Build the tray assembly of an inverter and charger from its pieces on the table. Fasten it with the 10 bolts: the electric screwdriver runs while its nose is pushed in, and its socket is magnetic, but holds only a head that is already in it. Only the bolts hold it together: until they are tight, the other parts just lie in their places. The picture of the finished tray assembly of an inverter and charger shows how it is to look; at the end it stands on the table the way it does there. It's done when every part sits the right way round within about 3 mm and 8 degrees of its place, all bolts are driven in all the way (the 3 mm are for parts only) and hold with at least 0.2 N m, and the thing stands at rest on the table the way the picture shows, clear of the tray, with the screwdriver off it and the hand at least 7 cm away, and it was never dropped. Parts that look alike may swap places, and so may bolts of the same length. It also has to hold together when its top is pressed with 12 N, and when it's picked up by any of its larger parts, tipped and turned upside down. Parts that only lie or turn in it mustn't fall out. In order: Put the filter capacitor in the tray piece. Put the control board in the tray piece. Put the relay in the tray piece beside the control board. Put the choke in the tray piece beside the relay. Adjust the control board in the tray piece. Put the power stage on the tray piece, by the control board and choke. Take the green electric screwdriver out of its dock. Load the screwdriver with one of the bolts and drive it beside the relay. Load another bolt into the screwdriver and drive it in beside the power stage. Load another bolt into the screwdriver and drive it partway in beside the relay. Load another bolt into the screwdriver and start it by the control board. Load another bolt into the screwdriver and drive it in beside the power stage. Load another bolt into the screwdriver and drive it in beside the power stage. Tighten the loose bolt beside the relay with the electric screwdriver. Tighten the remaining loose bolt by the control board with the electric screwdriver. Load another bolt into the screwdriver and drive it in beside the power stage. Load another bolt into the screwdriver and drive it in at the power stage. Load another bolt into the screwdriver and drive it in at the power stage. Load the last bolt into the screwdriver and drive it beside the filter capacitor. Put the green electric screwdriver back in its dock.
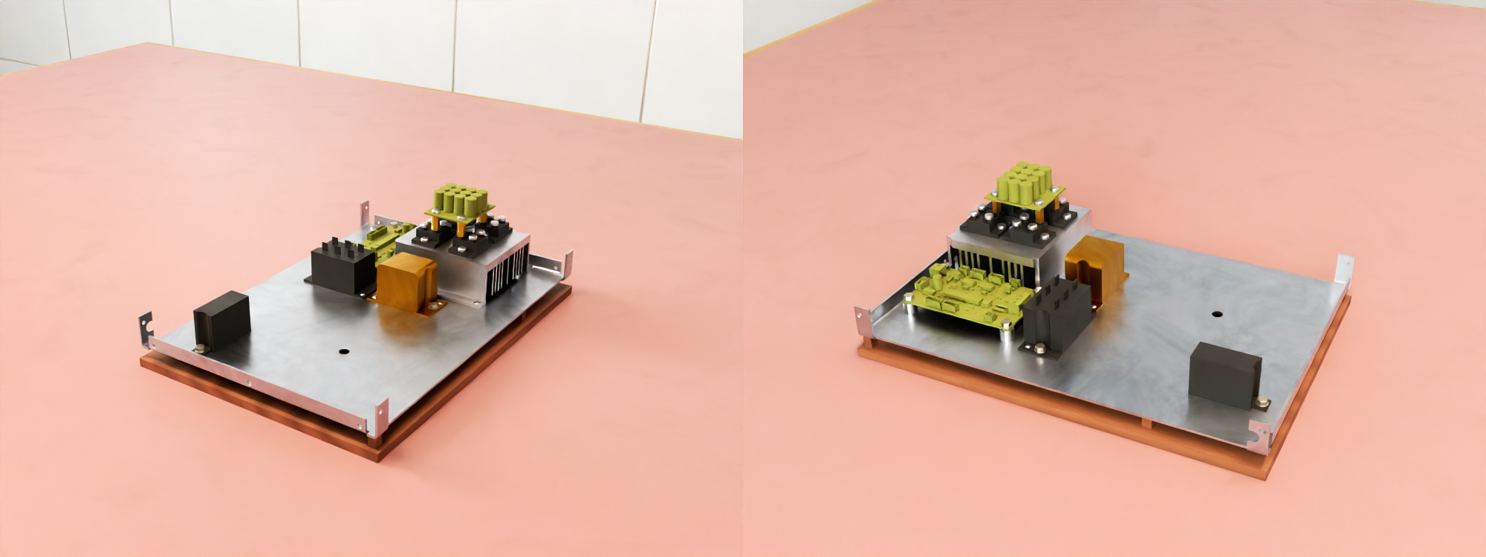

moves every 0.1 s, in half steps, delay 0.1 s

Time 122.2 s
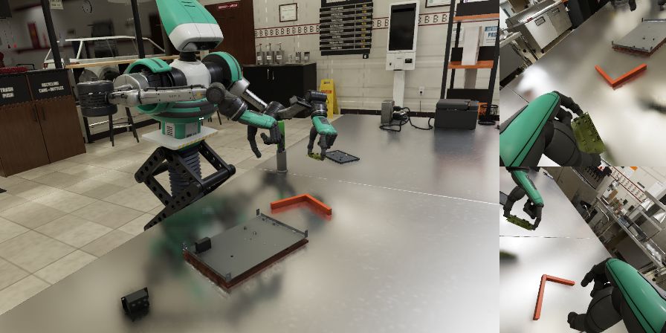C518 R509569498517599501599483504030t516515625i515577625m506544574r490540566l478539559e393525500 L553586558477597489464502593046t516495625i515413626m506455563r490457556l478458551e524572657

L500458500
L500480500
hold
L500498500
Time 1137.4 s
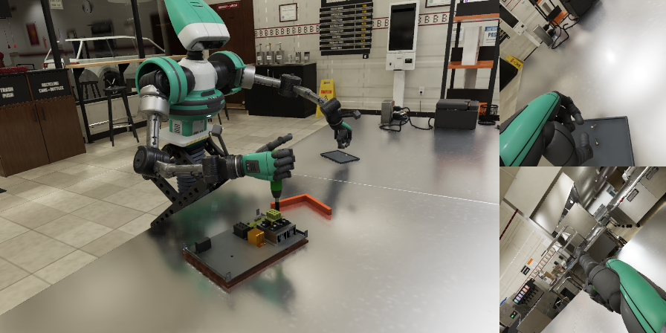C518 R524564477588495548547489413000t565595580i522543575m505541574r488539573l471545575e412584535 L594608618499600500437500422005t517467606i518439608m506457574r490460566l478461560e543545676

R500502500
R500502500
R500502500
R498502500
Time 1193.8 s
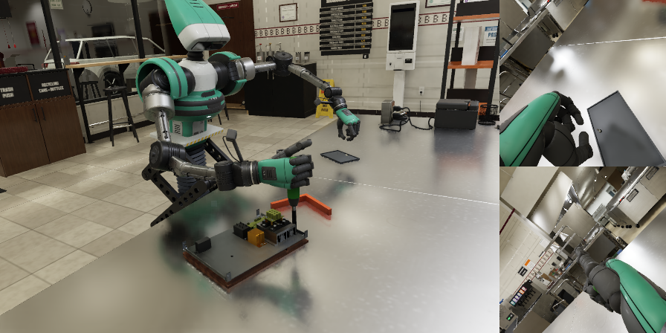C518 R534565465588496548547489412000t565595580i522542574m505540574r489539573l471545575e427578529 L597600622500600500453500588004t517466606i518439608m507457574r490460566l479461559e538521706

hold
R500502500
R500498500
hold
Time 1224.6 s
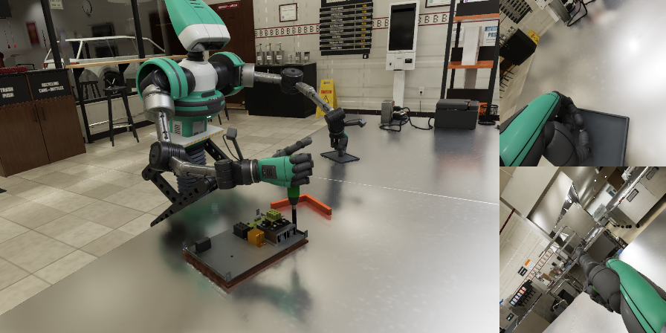C518 R534564466588496548547489412000t566595580i522542574m505540573r489538572l471545575e427578529 L592616618500600500460500408004t517466606i518439608m506456574r490460566l479461560e545538666

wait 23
L500500500
hold
L498502500
hold
hold
L500500500
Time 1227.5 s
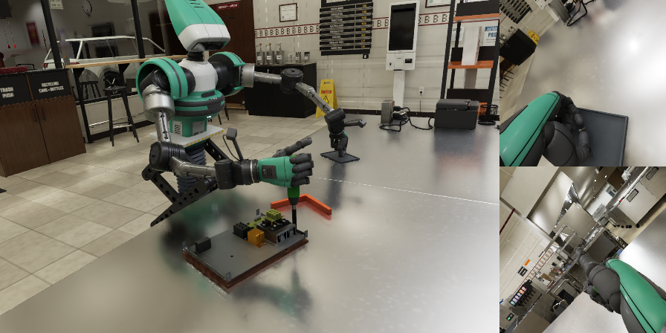C518 R534564466588496548547489412000t566595580i522542574m505540573r489538572l471545575e427578529 L592617618500600500460500408004t517466606i518439608m506456574r490460566l479461560e545539665

L500502502
L500502502
hold
L500502500
hold
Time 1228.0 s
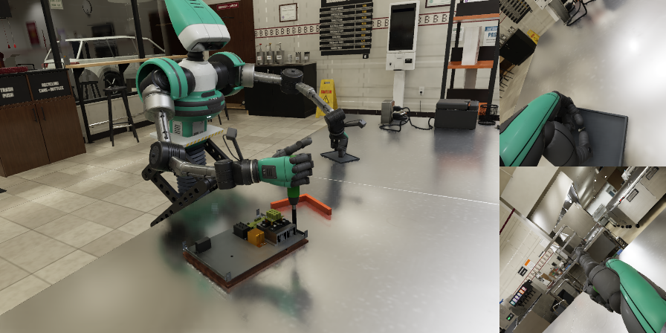C518 R534564466588496548547489412000t566595580i522542574m505540573r489538572l471545575e427578529 L592617618500600500460500408003t517466606i518440607m506456574r490460566l479461560e544539665

L500498500
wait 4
L500500502
hold
hold
Lt500498500i500502500
Lt500495500i500505500
hold
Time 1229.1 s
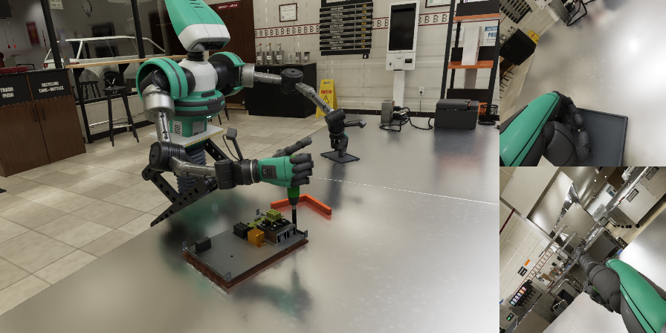C518 R534564466588496548547489412000t566595580i522542574m505540573r489538572l471545575e427578529 L592617618500600500460500408001t517464606i518442608m506456574r490460566l479461560e544539665

Li500505500
Li501505500
Lt500499500
Lt500497500i500503500
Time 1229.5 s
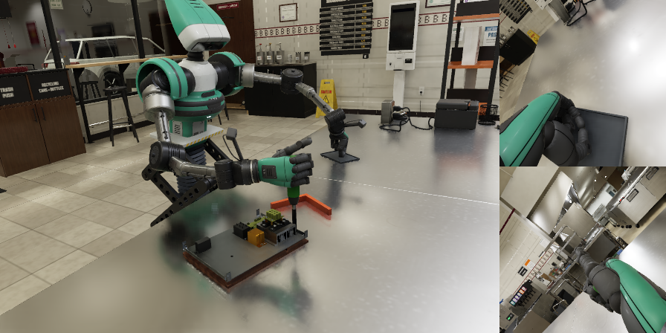C518 R534564466588496548547489412000t566595580i522542574m505540573r489538572l471545575e427578529 L592617618500600500460500408000t518461606i519447608m506456574r490460566l479461560e544539665

Lt500496500
Lt500499499i500501499
L500498500t501498498i501504498m500500497r500500498l500500498
Lr500500497
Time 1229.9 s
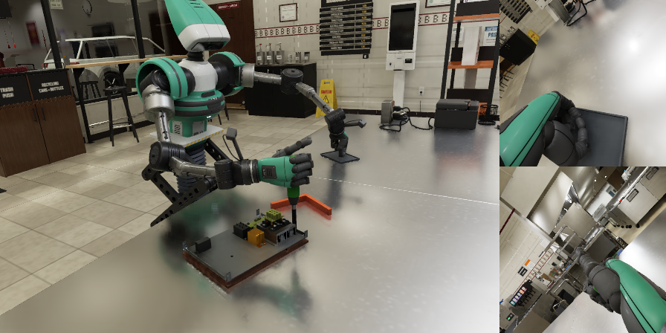C518 R534564465588496548547489412000t566595580i522542574m505540573r489538572l471545575e427578529 L592617618500600500460500408000t517460607i519447608m506456574r490460566l479461560e545539665

L500492500t500497498i501504498m500500497r500500497l501500497
L500488502m500500497r500500497
L500490502m500500497r500500497l500500498
Lm500500497r500500497l500500498
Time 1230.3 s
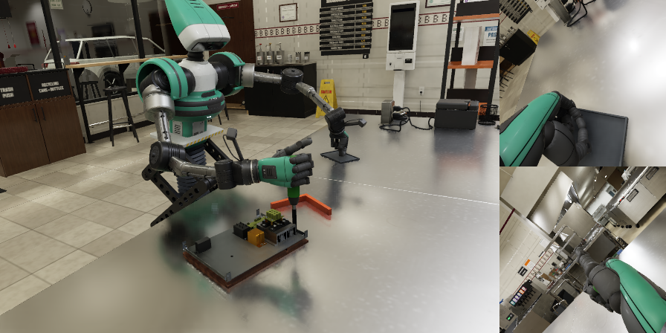C518 R534564466588496548547489412000t566595580i522542574m505540573r489538572l471545575e427578529 L592616618500600500460500408000t518461606i520448608m507456570r490460562l479461556e545538666

Lm500500497r500499498l500499498
Lm500500497r500499498l500499498
hold
Lr499499499l500499499
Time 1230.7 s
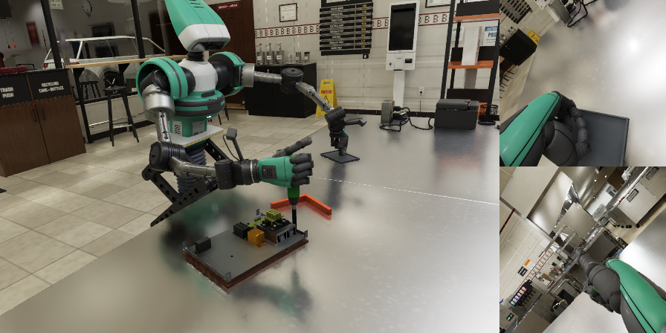C518 R534564466588496548547489412000t566595580i522542574m505540573r489538572l471545575e427578529 L592616618500600500460500408000t518461606i520448608m507456565r490458558l479459553e545538666

hold
Lr500499499
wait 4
R500494502 L498494500500502498500
R500488502 L498488500500504498500
R502478509502498502500 L494476499498510498500
R507470518505492505500 L489464494497520495500
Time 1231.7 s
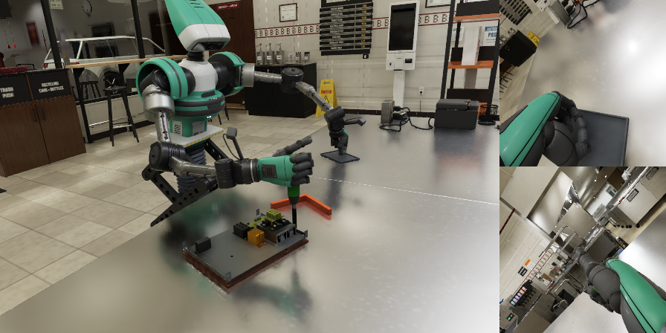C518 R534562466588496548547490413000t566595580i522542574m505540573r489538572l471545575e427578529 L592613618501600500457500410000t518461606i520448608m507456565r490458558l479459553e545537667

R513466537509486508500 L482454488497532493500
R519468557514480511500 L476448479496544489500
R525480577518474514500 L467452471497552487500
R531490590519472516500 L462458466497554485500e501468535
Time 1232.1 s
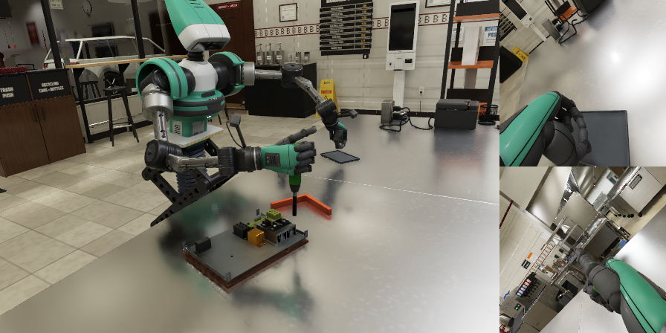C518 R538557477581496559559502419000t566595580i522542574m505540573r489538572l471545575e424575526 L587603613508600496432502426000t518461606i520448608m507456565r490458558l479459553e546531676

R531500598519472516500 L459466463497556485500i500504497
R529502600520472514500 L457470461499556484500
R529504600520472514500 L453476458499554484500
R535502601518474514500e509496498 L452480456502554482500e500484508
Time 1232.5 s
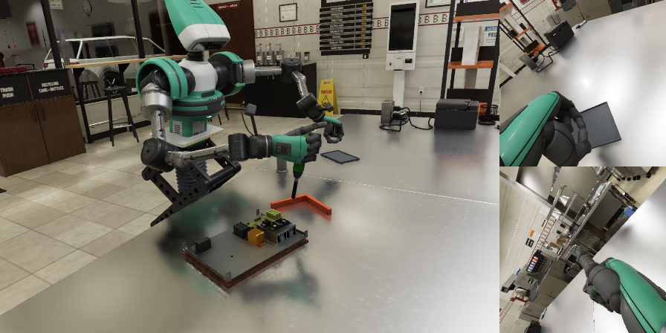C518 R543557499568494573573520434000t566595580i522542574m505540573r489538572l471545575e424575526 L579597605517598490410511459000t517461606i519448608m507456565r490458558l479459553e546527680

R535508601516476513500 L451484458502554482500
R530514602518474514500 L451486458504554480500
R528516602518474514500 L451488458504554480500e500488500
R531516600518474514500 L450490457506554479500
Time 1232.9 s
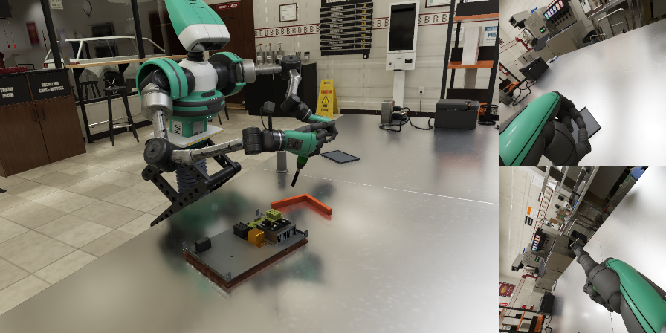C518 R549560518556490582580533450000t566595580i522542574m505540573r489538572l471545575e427576527 L570594596525596486403524492000t517461606i519448608m507456565r490458558l479459553e546524680

R533524599518474514500 L450492455506554479500
R532530596518474514500 L448496453509554477500e499492485
R529534588514478513500 L449498451509552477500
R528530575512482511500 L450498453509552477500
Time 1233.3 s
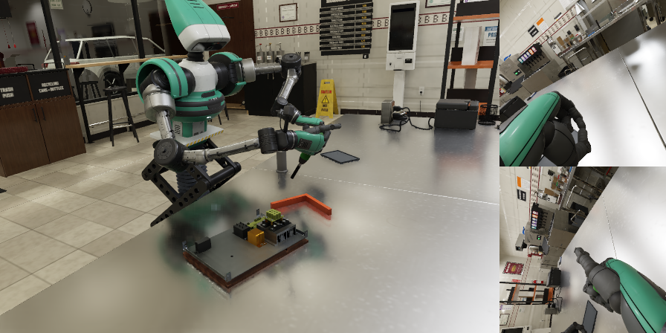C518 R554565538541484590584546470000t566595580i522542574m505540573r489538572l471545575e435577532 L560593586533592481413538531000t517461606i519448608m507456565r490458558l479459553e546522677

R524528562507488507500 L450504455511552476500t500497499e501490474
R522516551503494505500 L450502453513550474500
R516510544 L448506453513550474500
R506500540e498502508 L450504455513550474500e498508479
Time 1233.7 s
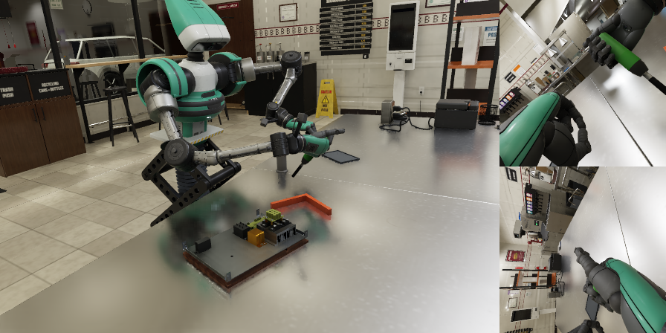C518 R559570551535481592583551479000t566595580i522542574m505540573r489538572l471545575e440580535 L550593576541588476437547563000t517461606i519448608m507456565r490458558l479459553e546520671

R499504535 L450510457516548473500
R495502524 L450512457518546473500
R495500513 L450516455518546471500e498512469
R497500504 L454518456518546471500
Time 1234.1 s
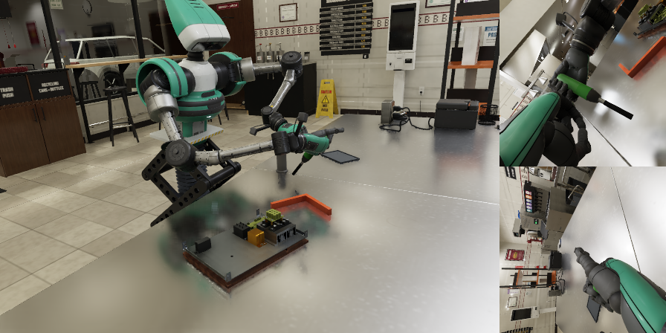C518 R559571557535481592583551479000t566595580i522542574m505540573r489538572l471545575e438581536 L540595566549582471473546584000t517461606i519448608m507456565r490458558l479459553e545522664

L453522458520546471500
L455522458522544470500i501504497e490498457
L455528458523544468500
L459534459523542468500
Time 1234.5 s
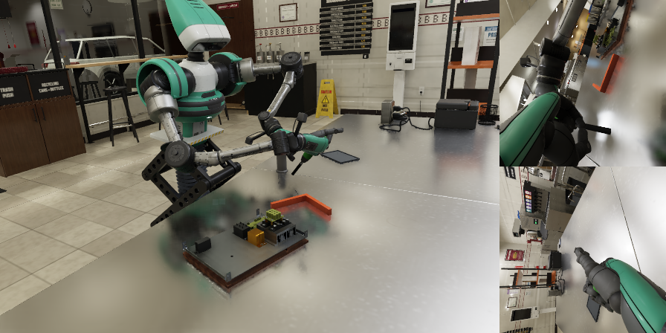C518 R559571557535481592583551479000t566595580i522542574m505540573r489538572l471545575e438580536 L530601556557575466516531594000t517461606i519448608m507456565r490458558l479459553e543522655

L462540464523540468500e482504447
L468546469524538470500e484520458
L472550478522534474500e488530469
L480546486517526479500e492532478
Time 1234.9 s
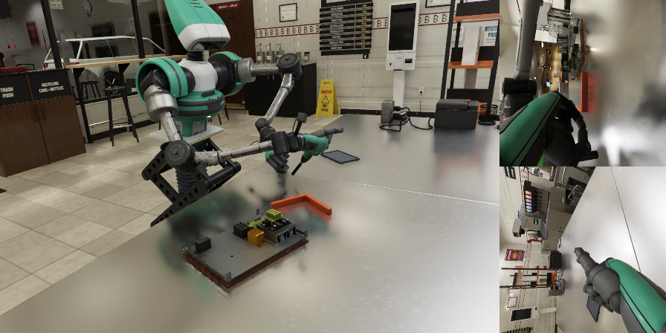C518 R559571557535481592583551479000t566595580i522542574m505540573r489538572l471545575e438580536 L524610548563568462545508589000t517461606i519448608m507456565r490458558l479459553e540525645

L487536491511516486500e496530489
L495522495506508493500
L498512500e501520506
L500506502500502500500
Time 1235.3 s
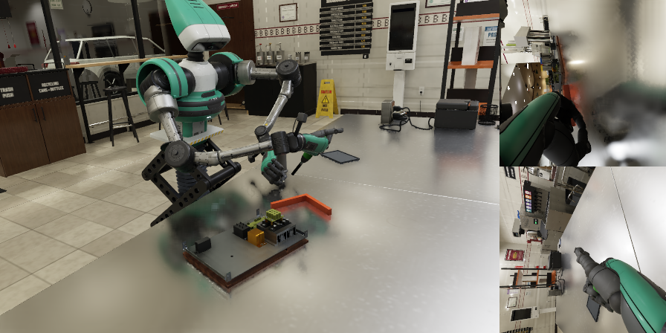C518 R559571557535481592583551479000t566595580i522542574m505540573r489538572l471545575e438580536 L523616547564566461552500585000t517461606i519448608m507456565r490458558l479459553e539530644

Le504514509
L500500500
hold
hold
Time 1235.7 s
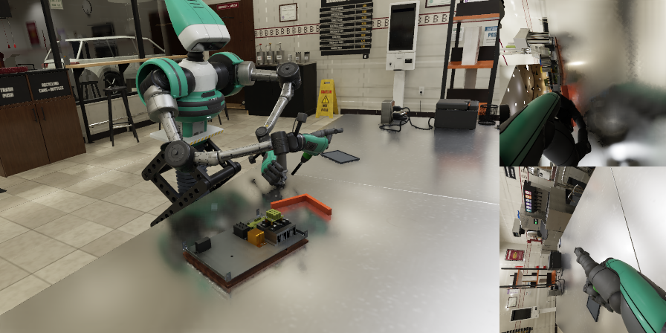C518 R559571558535481592583551479000t566595580i522542574m505540573r489538572l471545575e438581536 L523616547564566460553500585000t517461606i519448608m507456565r490458558l479459553e540532645

hold
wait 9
R498498500
R492500490500500500500
R484500478
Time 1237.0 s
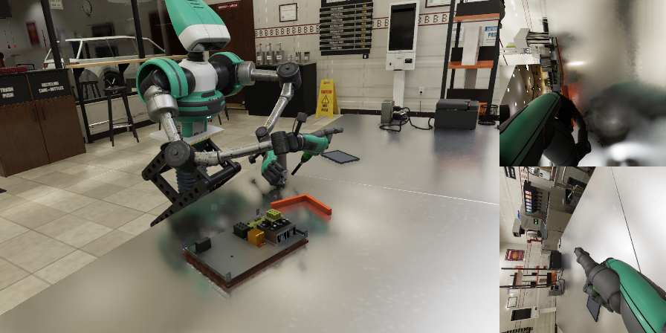C518 R558571557535481592583551479000t566595580i522542574m505540573r489538572l471545575e438581536 L523616547564566460553500585000t517461606i519448608m507456565r490458558l479459553e540532645

R476500467
R473498460
R473500460500500500500
R477502465
